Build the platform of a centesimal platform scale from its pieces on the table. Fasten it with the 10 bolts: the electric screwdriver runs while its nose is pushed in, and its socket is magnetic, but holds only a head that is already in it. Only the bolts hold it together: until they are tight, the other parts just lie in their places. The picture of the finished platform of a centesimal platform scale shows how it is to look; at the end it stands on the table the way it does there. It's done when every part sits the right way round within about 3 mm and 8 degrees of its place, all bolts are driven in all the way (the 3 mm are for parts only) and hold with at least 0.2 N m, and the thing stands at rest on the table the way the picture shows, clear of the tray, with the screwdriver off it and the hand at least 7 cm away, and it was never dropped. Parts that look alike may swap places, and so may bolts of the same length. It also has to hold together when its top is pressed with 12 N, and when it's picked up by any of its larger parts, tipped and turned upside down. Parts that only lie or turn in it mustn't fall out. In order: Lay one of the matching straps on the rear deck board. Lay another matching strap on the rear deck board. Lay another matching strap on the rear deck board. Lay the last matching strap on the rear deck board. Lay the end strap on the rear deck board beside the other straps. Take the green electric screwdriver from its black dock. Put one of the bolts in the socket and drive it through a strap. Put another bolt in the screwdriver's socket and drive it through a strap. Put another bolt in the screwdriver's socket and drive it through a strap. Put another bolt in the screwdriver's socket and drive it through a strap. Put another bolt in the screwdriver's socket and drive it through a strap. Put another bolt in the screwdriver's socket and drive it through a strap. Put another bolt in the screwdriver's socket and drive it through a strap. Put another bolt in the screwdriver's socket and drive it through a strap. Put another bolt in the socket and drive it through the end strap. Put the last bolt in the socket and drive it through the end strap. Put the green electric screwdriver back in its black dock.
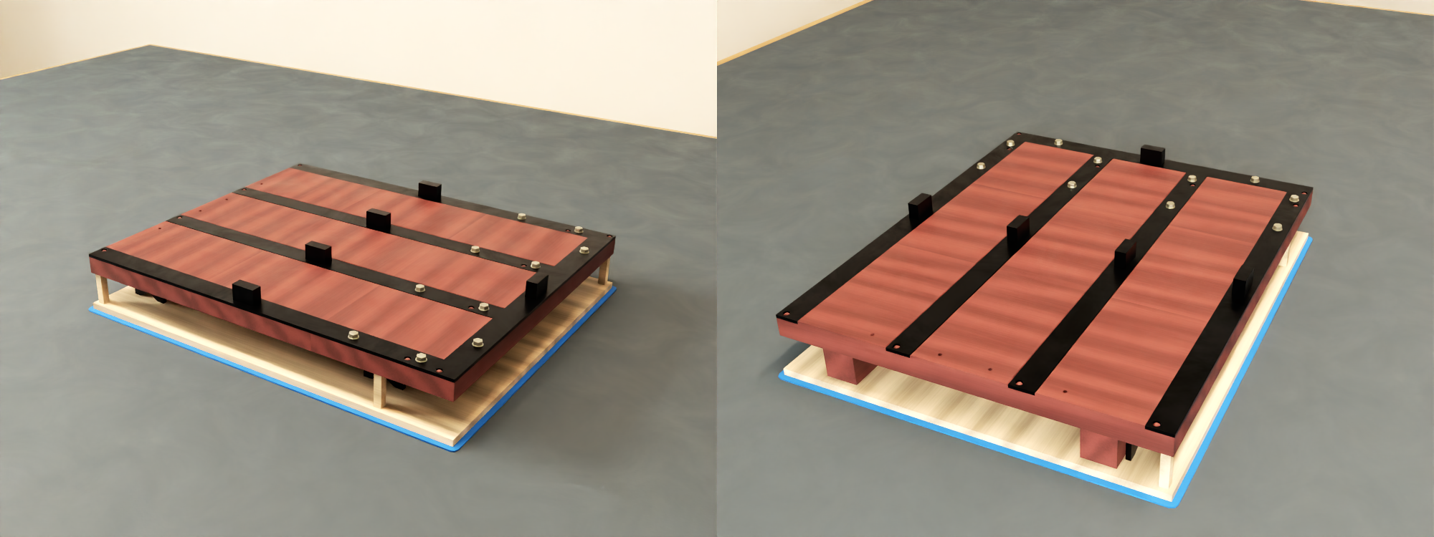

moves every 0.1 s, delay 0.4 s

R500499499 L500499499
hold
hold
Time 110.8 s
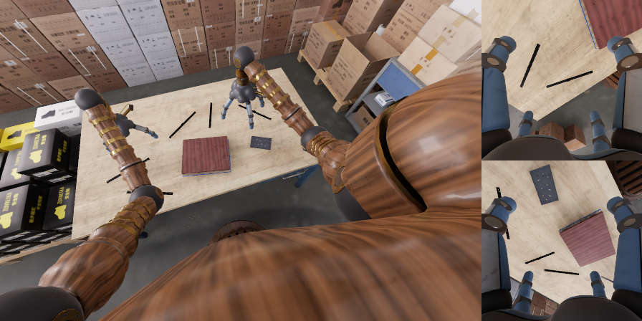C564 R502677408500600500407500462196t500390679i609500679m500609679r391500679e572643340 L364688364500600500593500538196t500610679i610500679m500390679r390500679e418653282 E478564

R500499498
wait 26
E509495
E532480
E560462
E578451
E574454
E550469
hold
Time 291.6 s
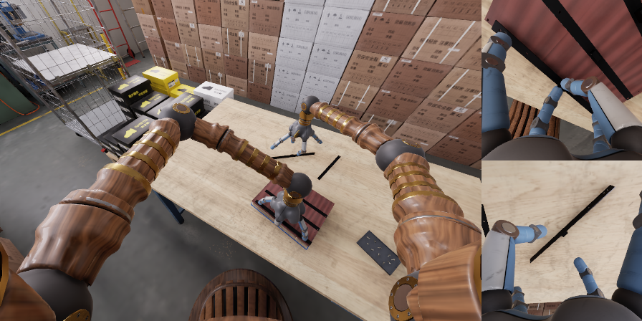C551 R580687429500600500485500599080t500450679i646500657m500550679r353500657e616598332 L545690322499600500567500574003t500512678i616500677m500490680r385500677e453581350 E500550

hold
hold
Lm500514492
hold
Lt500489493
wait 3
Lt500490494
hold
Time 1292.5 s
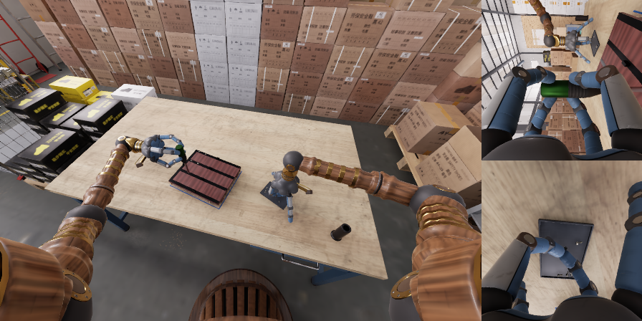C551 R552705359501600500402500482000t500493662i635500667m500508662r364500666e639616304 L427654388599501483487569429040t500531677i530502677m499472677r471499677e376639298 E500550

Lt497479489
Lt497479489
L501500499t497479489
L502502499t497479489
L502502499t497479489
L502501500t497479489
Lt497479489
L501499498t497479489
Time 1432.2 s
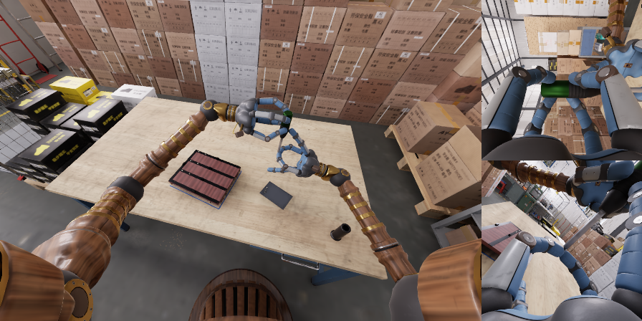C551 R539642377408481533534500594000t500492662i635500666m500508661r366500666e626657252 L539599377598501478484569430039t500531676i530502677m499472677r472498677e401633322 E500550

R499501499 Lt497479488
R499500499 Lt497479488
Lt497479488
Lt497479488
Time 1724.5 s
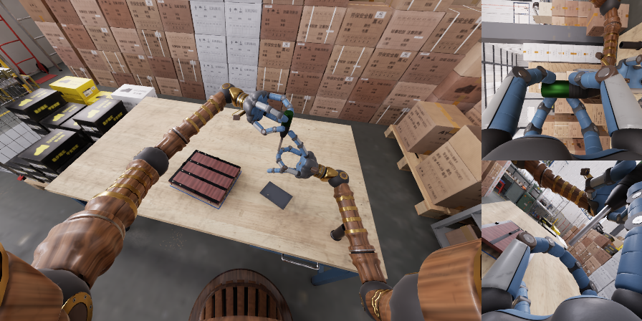C551 R539645378408481534534500594000t500492662i633500667m500507662r364500666e605669250 L540599378577502437453568444038t500530676i530502677m499472676r472498676e424615340 E500550

Lt497479489
Lt497479488
Lt497479488
Lt497479488
Lt497479489
Lt497479489
Lt497479489
Lt497479488
Lt497479488
Lt497479488
Lt497479488
Lt497479489
Lt497479489
Lt497479489
Lt497479488
Lt497479488
Lt497479488
Lt497479489
Lt497479489
Lt497479489
Lt497479488
Lt497479488
Lt497479488
Lt497479489
Lt497479489
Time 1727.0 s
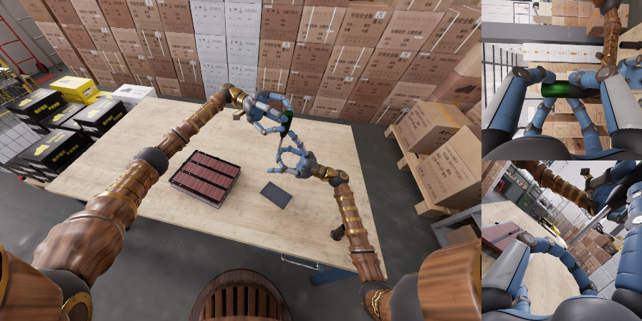C551 R539645378408481534534500594000t500492662i633500667m500507662r364500666e605669250 L540599378577502437453568444038t500530676i530502677m499472676r472498676e424615340 E500550

Lt497479489
Lt497479488
R498497500 Lt497479488
R499496501 Lt497479488
R499495500 Lt497479489
R499495499 Lt497479489
R499496498 Lt497479489
R498496498 Lt497479489
R498497499 Lt497479488
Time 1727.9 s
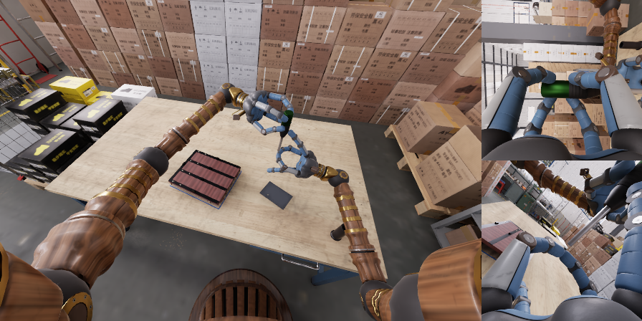C551 R539644378408480534534500594000t500492662i633500668m500507662r364500666e605669251 L540599379577502437453568444038t500530676i530502677m499472676r472497676e424615340 E500550

Lt497479488
R498498499 Lt497479488
R499497500 Lt497479489
R499498499 Lt497479489
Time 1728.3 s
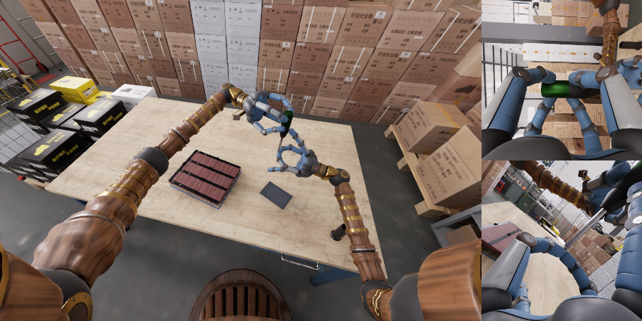C551 R539643378408480534534500594000t500492662i634500667m500507662r364500666e606669251 L540599378577502437452568444038t500530676i530502677m499472676r472498676e424615340 E500550

R498498497 Lt497479489
R499498498 Lt497479489
R500498499 Lt497479488
R499499500 Lt497479488
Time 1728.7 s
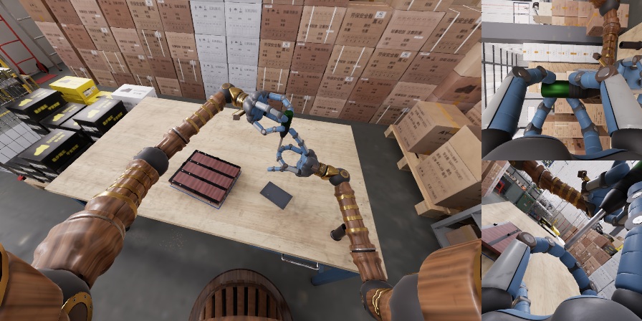C551 R540642379408480534534500594000t500492662i634500667m500508662r364500666e606669251 L540599378577502437453568444038t500530676i530502677m499472676r472498676e424615340 E500550

R497499500 Lt497479488
R497498498 Lt497479489
R499498496 Lt497479489
Lt497479489
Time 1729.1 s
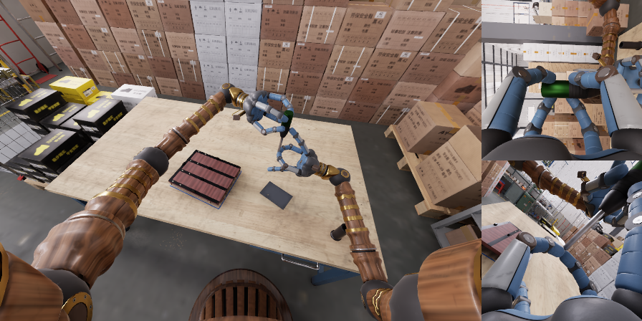C551 R540642378408480534534501594000t500492662i634500667m500508662r364500666e606669251 L540599378577502437453568444038t500530676i530502677m499473676r472498676e424615340 E500550

R499498500 Lt497479488
Lt497479488
Lt497479488
R499500499 Lt497479489
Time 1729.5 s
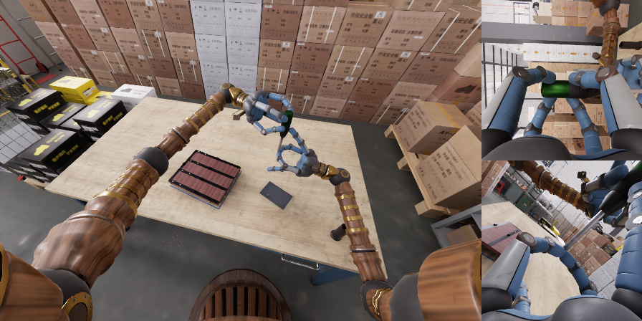C551 R539642378408480534534501594000t500492662i634501667m500508662r364500666e606669251 L540599378577502437453568444039t500530676i530502677m499472676r472498676e424615340 E500550

R500501498 Lt497479489
R499503499 Lt497479489
R498505499m499499499 Lt497479488
R499506499 Lt497479488
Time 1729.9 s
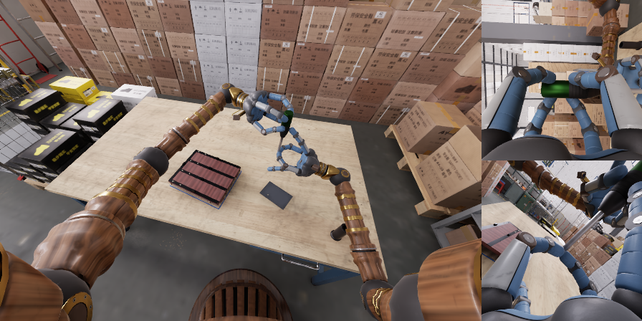C551 R540641378408481534534500594000t500492662i634500667m500508662r364500666e606669251 L540600378577502437453568444038t500530676i530502677m499472676r472498676e424615340 E500550

R499507499m500499499 Lt497479488
R499505498e503498503 Lt497479488
Lt497479489
Lt497479489
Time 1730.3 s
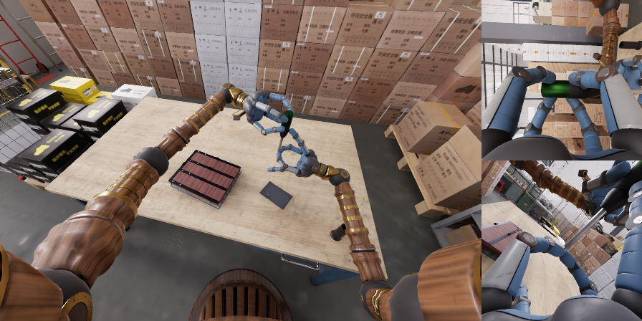C551 R540643378408481534534500594000t500492662i635500666m500507662r364500666e605669251 L540600378577502437453568444038t500530676i530502677m499473676r472498676e424615340 E500550

Lt497479488
R499499499 Lt497479488
Lt497479488
Lt497479488
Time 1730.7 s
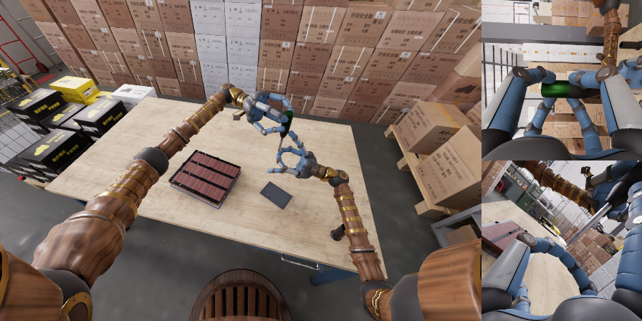C551 R540645378408481534534500594000t500492662i634500667m500507661r364500666e605669251 L540600378577502437453568444038t500530676i530502677m499473676r472498676e424615340 E500550

Lt497479489
Lt497479489
Lt497479488
Lt497479488
Lt497479488
Lt497479488
Lt497479489
Lt497479489
Lt497479488
Lt497479488
Lt497479488
Lt497479488
Lt497479489
Lt497479489
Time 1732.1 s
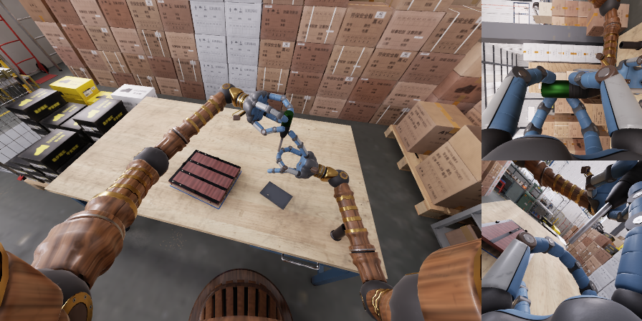C551 R540645378408481534534500594000t500492662i634500667m500507661r364500666e606669251 L540600378577502437453568444038t500530676i530502677m499473676r472498676e424615340 E500550

Lt497479488
Lt497479488
Lt497479488
Lt497479488
Lt497479488
Lt497479489
Lt497479489
Lt497479488
Lt497479488
Lt497479488
Lt497479488
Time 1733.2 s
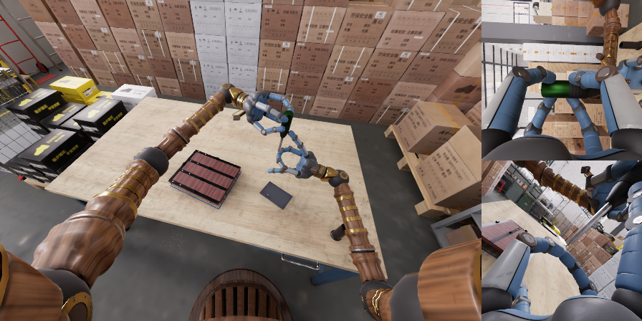C551 R540645378408481534534500594000t500492662i634500667m500507661r364500666e606669251 L540600378577502437453568444038t500530676i530502677m499473676r472498676e424615340 E500550

Lt497479488
Lt497479489
Lt497479489
Lt497479488
Lt497479488
Lt497479488
Lt497479488
Lt497479488
Lt497479489
Lt497479489
Lt497479488
Lt497479488
Lt497479488
Lt497479488
Lt497479488
Lt497479489
Lt497479489
Lt497479488
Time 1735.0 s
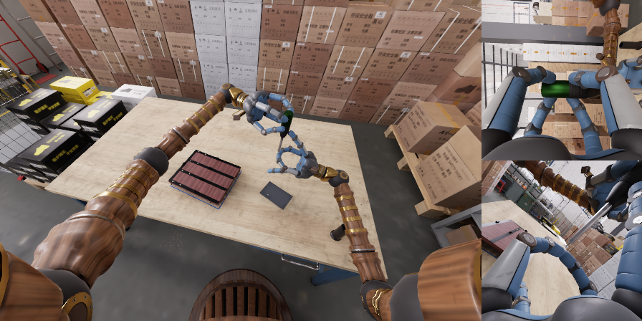C551 R540645378408481534534500594000t500492662i634500667m500507661r364500666e606669251 L540600378577502437453568444038t500530676i530502677m499473676r472498676e424615340 E500550

Lt497479488
Lt497479488
Lt497479488
Lt497479488
Lt497479489
Lt497479489
Lt497479488
Lt497479488
Lt497479488
Lt497479488
Lt497479488
Lt497479489
Lt497479489
Lt497479488
Lt497479488
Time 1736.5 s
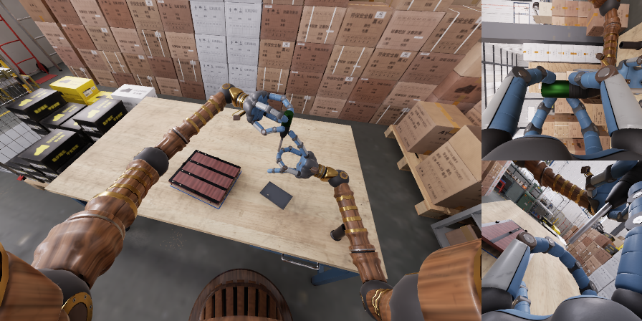C551 R540645378408481534534500594000t500492662i634500667m500507661r364500666e606669251 L540600378577502437453568444038t500530676i530502677m499473676r472498676e424615340 E500550

Lt497479488
Lt497479488
Lt497479488
Lt497479489
Lt497479489
Lt497479488
Lt497479488
Lt497479488
Lt497479488
Lt497479488
Lt497479489
Lt497479489
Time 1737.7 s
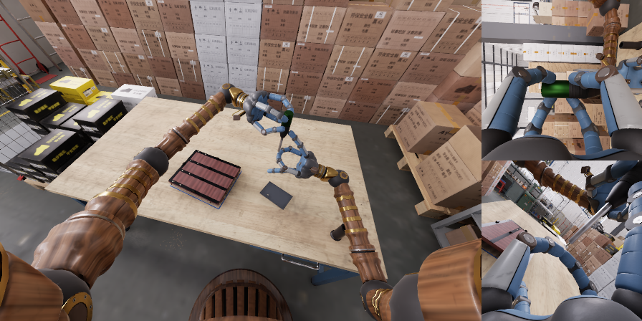C551 R540645378408481534534500594000t500492662i634500667m500507661r364500666e606669251 L540600378577502437453568444038t500530676i530502677m499473676r472498676e424615340 E500550

Lt497479488
Lt497479488
Lt497479488
Lt497479488
Lt497479489
Lt497479489
Lt497479488
Lt497479488
Lt497479488
Lt497479488
Lt497479488
Lt497479489
Lt497479489
R500500498t500502499i501500500m500497498 L497498499t497479488
R508501495t500507495i499500501m500490492 L488498502500498499500t497479488
R516505492501500497500t500508493i496500503m500488490r500499500 L477498506500495499500t497479488e481503495
R516513489501500486500t500511490i497500502m500483485r502500501 L465502511500493500500t497479488
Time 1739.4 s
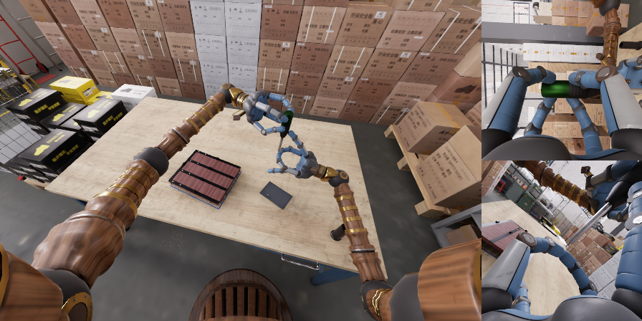C551 R540645378408481534534500594000t500492662i634500667m500507661r364500666e606669251 L540600378577502437453568444038t500530676i530502677m499473676r472498676e424615340 E500550

R510520488501500476500t500511491i493500504m500483485r505500504 L457507514500491500500t497479488
R503524489502499471500i493500504m500482484r504500503e543477497 L455512515500491500500t497479489e470513485
R496525491502498469500t500512490m500481483r501500500 L455515514500491500500t497479489
R493525491502497468500t500508493i503500498m500487488r497500497 L455517515500491500500t497479489e473511483
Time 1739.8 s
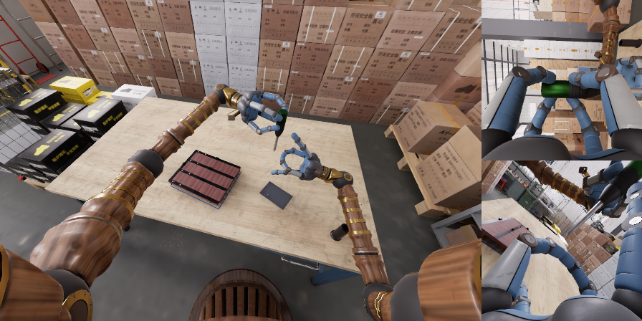C551 R544648376407485534535498594000t500494661i633500668m500506660r365500667e606669249 L534600381581501441456568441038t500530676i530502677m499473676r472498676e419617338 E500550

R491525491501496468500t500500499i513500491m500497497r490500492 L455518515500491500500t497479488
R491525491500494468500t500494502i516500489m500506502r488500491 L455517515501491500500t497479488
R491526491500493468500i515500488m500506503r481500485 L455517515501490500500t497479488e479508483
R492525491500492469500t500494502m500507503 L455517515500490500500t497479488
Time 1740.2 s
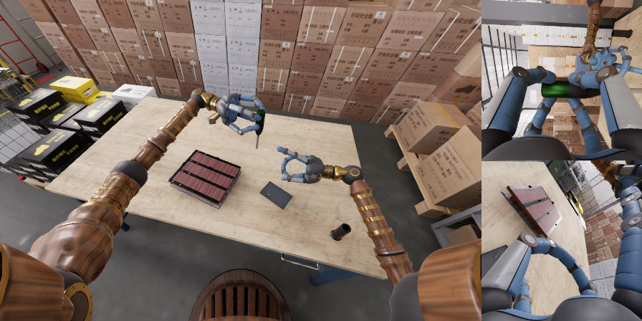C551 R545660372409525533528481594000t500495660i626500672m500506660r371500671e623659247 L515606388588501453465568435038t500530676i530502677m499473676r472498676e405622331 E500550

R492524491499491469500r489500491 L456517514500491500500t497479488
R492525492497490469500i503500497r497500497 L457518514500491500500t497479489e485506486
R491526492496490470500t500498500i503500497m500502500 L456518514500490500500t497479489
R491525493495489471500i503500497 L456518514500490500500t497479488
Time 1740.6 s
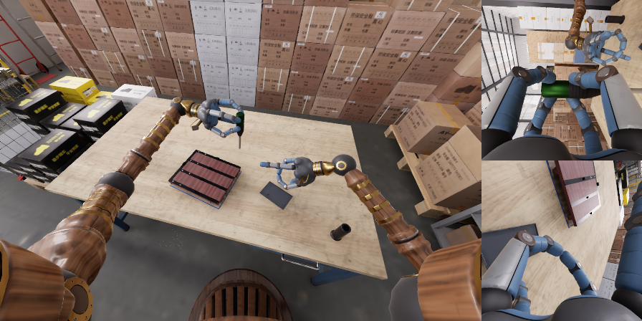C551 R543674368428565525507471595002t500489662i643500660m500510662r360500663e639645257 L495614396594501467475568431038t500530676i530502677m499473676r472498676e394628323 E500550

R492524494495488472500i503500497e481471569 L458518514500491500500t497479488e489502490
R494522495494490476500i507500494 L458517514500491500500t497479488
R496519497494492480500 L457517514500490501500t497479488
R497514498496493486500 L457517513500490501500t497479488e491500493
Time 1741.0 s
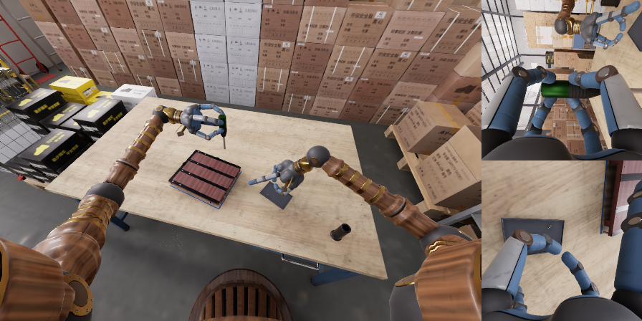C551 R541687365462592513480478595009t500486663i640500663m500514663r354500658e643631280 L476623403598501482486568428038t500530676i530502677m499473676r472498676e387632315 E500550

R498509498497495491500i503500497 L458516513500490500500t497479489
R500504498498498495500 L459516514500490500500t497479489
L459517515500491500500t497479489e494495500
Ri503500497 L459518514500491500500t497479488
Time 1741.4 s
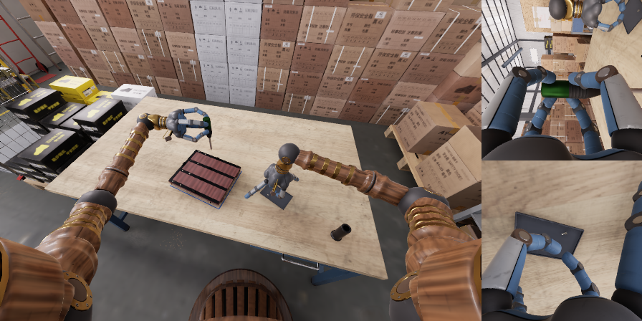C551 R540697363495600502460497591010t500485663i645500658m500514663r354500658e632621308 L455633412600501498498568427038t500530676i530502677m499473676r472498676e381634307 E500550

L461518513500490501500t497479488
L472522509500491501500t497479488
L483524506500492500500t497479488e503503498
L494522502500494500500t497479489
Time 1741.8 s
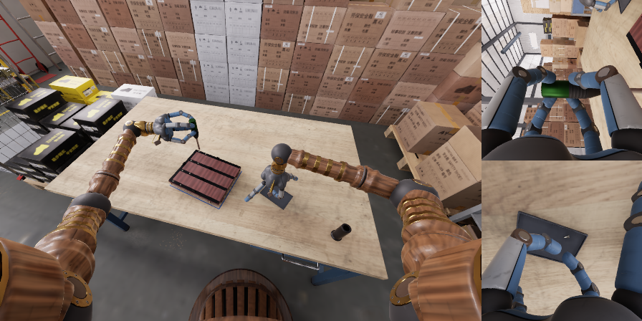C551 R540698363500600500458500591010t500485663i643500660m500514663r354500658e630619311 L435640419599500513509568427038t500530676i530502677m499473676r472498676e378633306 E500550

L499515500500496501500t497479489
L501507499500498501500t497479488
L501501499t497479488
Lt497479488
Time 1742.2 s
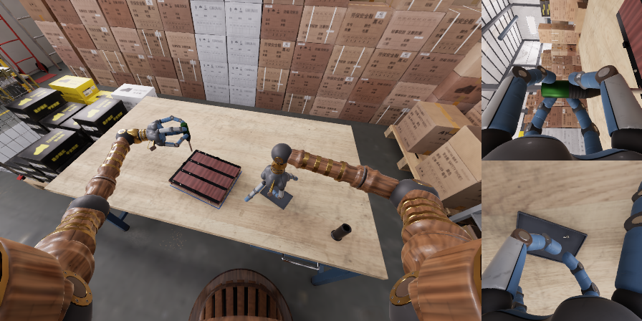C551 R540698363500600500458500591010t500485663i644500660m500514663r354500658e630620311 L426650423597501523517568428038t500530676i530502677m499473676r472498676e378634304 E500550

Lt497479488
Lt497479488
Lt497479489
Lt497479489
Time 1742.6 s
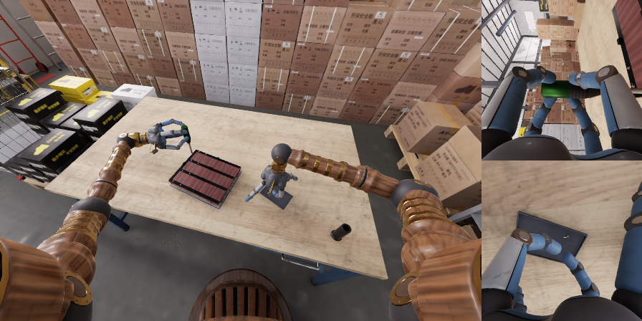C551 R540698363500600500458500591010t500485663i644500660m500514663r354500658e630620311 L426653423597501526518568429038t500530676i530502677m499473676r472498676e379636303 E500550

Lt497479488
Lt497479488
Lt497479488
Lt497479488
Lt497479488
Lt497479489
Lt497479489
Lt497479488
Lt497479488
Lt497479488
Lt497479488
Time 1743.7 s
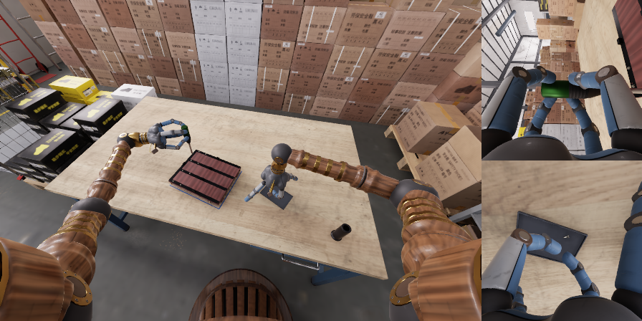C551 R540698363500600500458500591010t500485663i644500660m500514663r354500658e630620311 L426653423597501526518568429038t500530676i530502677m499473676r472498676e379636303 E500550

Lt497479488
Lt497479489
Lt497479489
Lt497479488
Lt497479488
Lt497479488
Lt497479488
Lt497479488
Lt497479489
Lt497479489
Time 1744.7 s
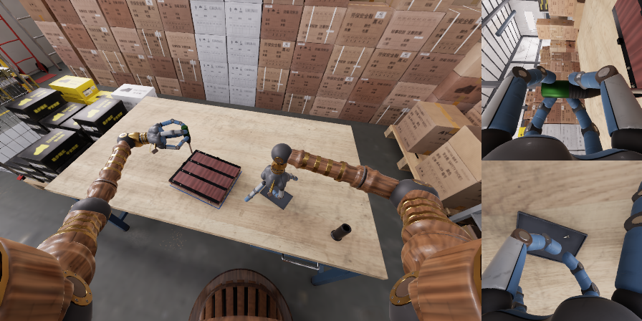C551 R540698363500600500458500591010t500485663i644500660m500514663r354500658e630620311 L426653423597501526518568429038t500530676i530502677m499473676r472498676e379636303 E500550

Lt497479488
Lt497479488
Lt497479488
Lt497479488
Lt497479489
Lt497479489
Lt497479488
Lt497479488
Lt497479488
Lt497479488
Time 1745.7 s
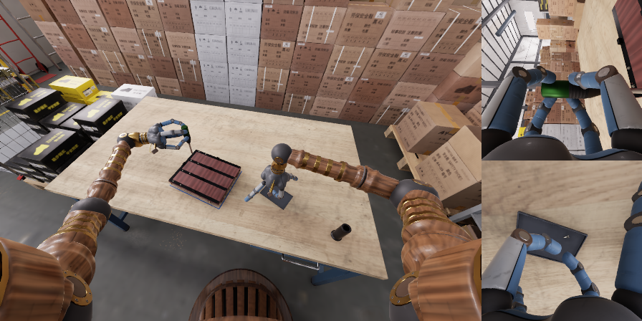C551 R540698363500600500458500591010t500485663i644500660m500514663r354500658e630620311 L426653423597501526518568429038t500530676i530502677m499473676r472498676e379636303 E500550

Lt497479488
Lt497479489
Lt497479489
Lt497479488
Lt497479488
Lt497479488
R499503499 Lt497479488
R497510497500501500500 Lt497479489
R496516496500502500500e494507500 Lt497479489
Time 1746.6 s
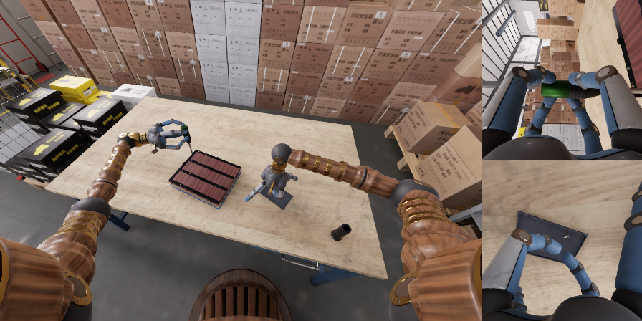C551 R540698363500600500458500591010t500485663i644500660m500514663r354500658e630620311 L426653423597501526518568429038t500530676i530502677m499473676r472498676e379636303 E500550

R496518496 Lt497479488
R497516497501501500500 Lt497479488
R499511498 Lt497479488
R500507499 Lt497479488
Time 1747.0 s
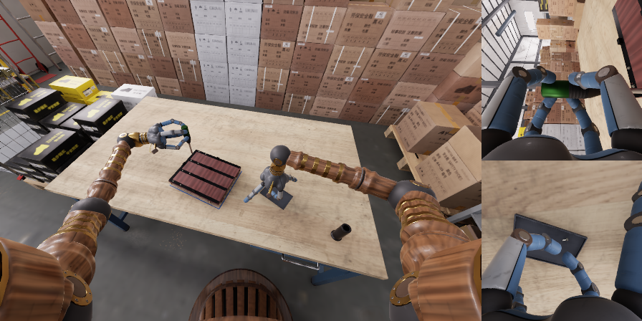C551 R539702362500600500459500591010t500485663i644500660m500514663r354500658e629621311 L426653423597501526518568429038t500530676i530502677m499473676r472498676e379636303 E500550

R501506499500500500500 Lt497479489
R501504499 Lt497479489
Lt497479488
R501502499 Lt497479488
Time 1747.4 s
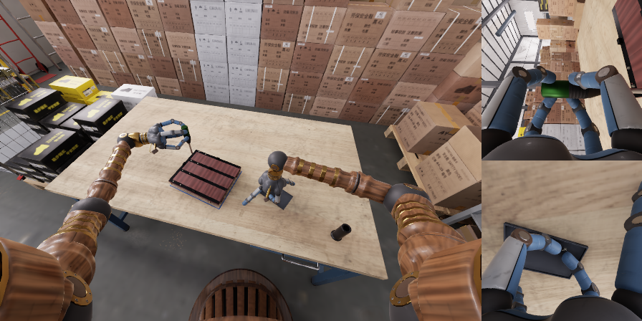C551 R537708362500600500460500592010t500485663i644500660m500514663r354500658e627624310 L426654423597501526518568429038t500530676i530502677m499473676r472498676e379636303 E500550

Lt497479488
Rt500504501i502500498m500496501 Lt497479488
Lt497479489
Rt500504501m500496501 Lt497479489
Rt500504501m500496501 Lt497479488
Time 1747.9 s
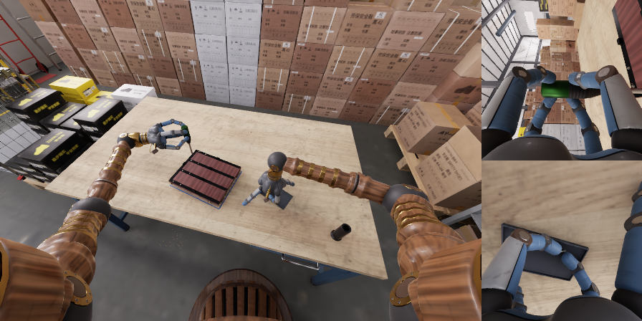C551 R537709362500600500460500592009t500486662i644500660m500514662r354500658e627625310 L426654423597501526518568429038t500530676i530502677m499473676r472498676e379636303 E500550

Rt500504501m500496501 Lt497479488
Rt500501500i502500498m500498499r502500502 Lt497479488
Ri500499500r506500505 Lt497479488
Rt500500499i499500501r507500506 Lt497479489
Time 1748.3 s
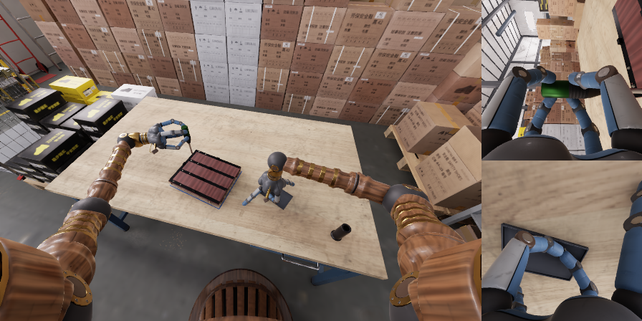C551 R537709362500600500460500592000t500491662i643500661m500509662r354500658e627625310 L426654423597501526518568429038t500530676i530502677m499473676r472498676e379636303 E500550

Ri499500501r506500505 Lt497479489
Ri499500501r506500504 Lt497479488
Lt497479488
Rr503500502 Lt497479488
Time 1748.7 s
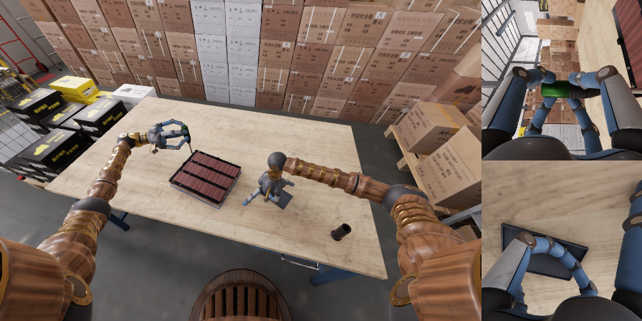C551 R537709362500600500460500592000t500492662i641500662m500508662r358500661e627625310 L426654423597501526518568429038t500530676i530502677m499473676r472498676e379636303 E500550

Lt497479488
Lt497479488
Lt497479489
R501500498r502500501 Lt497479489
R501499498 Lt497479488
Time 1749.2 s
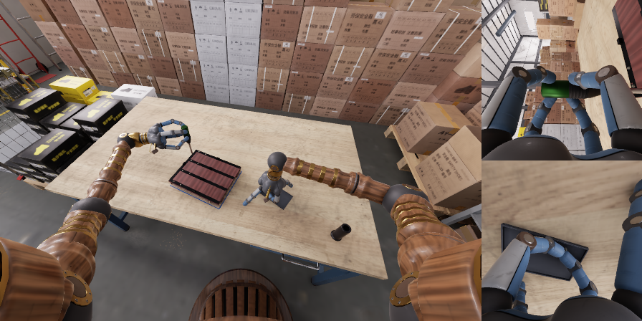C551 R537709362500600500460500592000t500492662i640500663m500508662r364500665e627625310 L426654423597501526518568429038t500530676i530502677m499473676r472498676e379636303 E500550

R501498498 Lt497479488
R501496499r501500501 Lt497479488
R501494499 Lt497479488
R501493499 Lt497479489
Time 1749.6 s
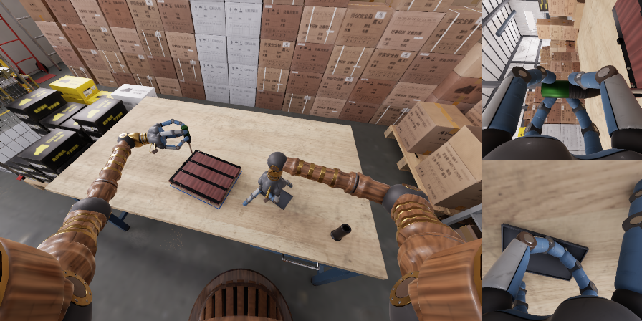C551 R537709362500600500460500592000t500492662i640500663m500508662r365500666e627625310 L426654423597501526518568429038t500530676i530502677m499473676r472498676e379636303 E500550

R500492499 Lt497479489
R500493499 Lt497479488
R500495499 Lt497479488
R501497499 Lt497479488
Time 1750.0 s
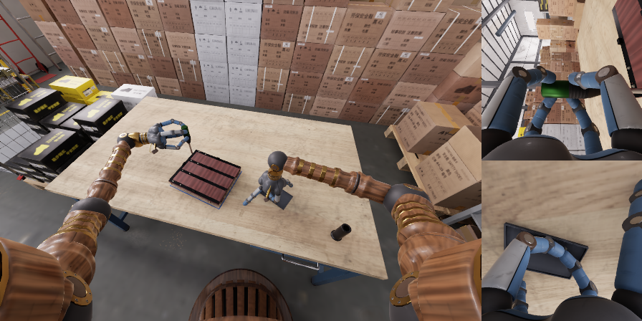C551 R537707361500600500460500592000t500492662i640500663m500508662r366500667e628624310 L426654423597501526518568429038t500530676i530502677m499473676r472498676e379636303 E500550

Lt497479488
Lt497479488
Lt497479489
Lt497479489
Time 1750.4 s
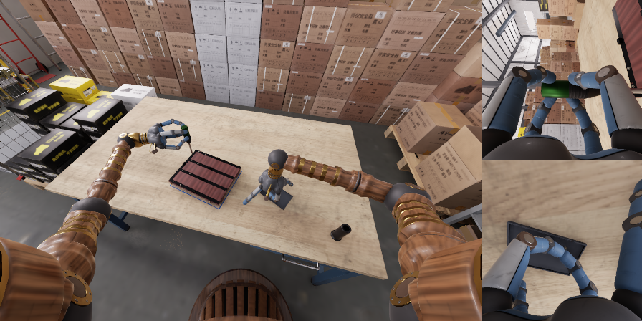C551 R537705361500600500460500592000t500492662i640500663m500508662r366500667e628624310 L426654423597501526518568429038t500530676i530502677m499473676r472498676e379636303 E500550

Lt497479488
Lt497479488
Lt497479488
Lt497479488
Lt497479489
Lt497479489
Lt497479488
Lt497479488
Lt497479488
Lt497479488
Lt497479489
Lt497479489
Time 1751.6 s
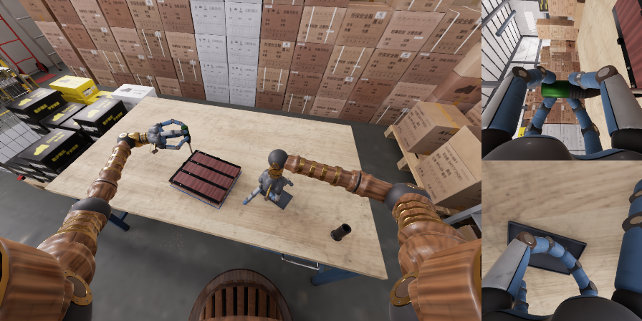C551 R537705361500600500460500592000t500492662i640500663m500508662r366500667e628624310 L426654423597501526518568429038t500530676i530502677m499473676r472498676e379636303 E500550

Lt497479488
Lt497479488
Lt497479488
Lt497479488
Lt497479488
Lt497479489
Lt497479489
Lt497479488
Lt497479488
Lt497479488
Lt497479488
Lt497479489
Lt497479489
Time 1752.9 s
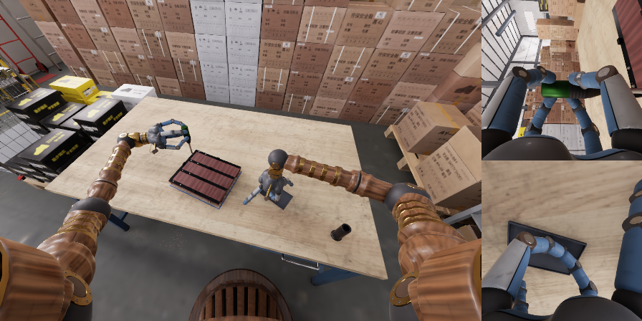C551 R537705361500600500460500592000t500492662i640500663m500508662r366500667e628624310 L426654423597501526518568429038t500530676i530502677m499473676r472498676e379636303 E500550

Lt497479488
Lt497479488
Lt497479488
Lt497479488
Lt497479488
Lt497479489
Lt497479489
Lt497479488
Lt497479488
Lt497479488
Lt497479488
Lt497479489
Lt497479489
Lt497479488
